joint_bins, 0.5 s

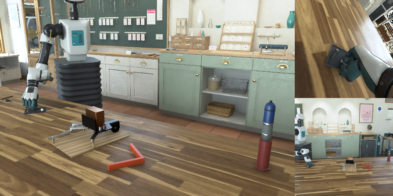R joints 10 19 101 5 -75 21, 482 -363 0, -6 -2 -100, 95 -31 -5, 4, tips 17 33 106, 18 60 108, 6 43 74, -10 40 66, -21 39 60. Torso joints 308. Base. Camera 2058 -406 474, -86 42 -27, 44 90 0

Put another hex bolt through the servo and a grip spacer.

128 129 129 129 127 128 0 128 131 127 128 125 127 128 128 127 128 128 127 128 128 127 128 128 128 128
